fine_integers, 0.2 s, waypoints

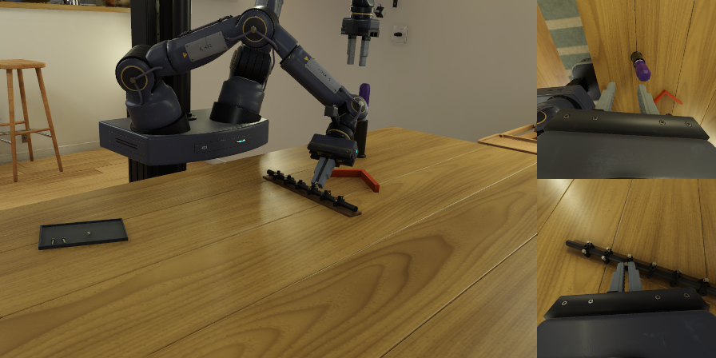R 561 -49 33, 19 -74 -65, -97 -26 2, 6. L 372 339 283, -1 -1 -100, 98 -18 -1, 38. Base. Camera 1264 -976 397, -65 70 -30, 72 69 5
56112,-4891,3287,19512,-14882,8898,616,37193,33878,28258,24115,20114,-203,3843,0,0,0

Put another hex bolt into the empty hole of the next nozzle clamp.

56157,-4912,3106,19509,-14881,8897,16,37193,33883,28256,24118,20129,-195,3843,-1,-7,-2
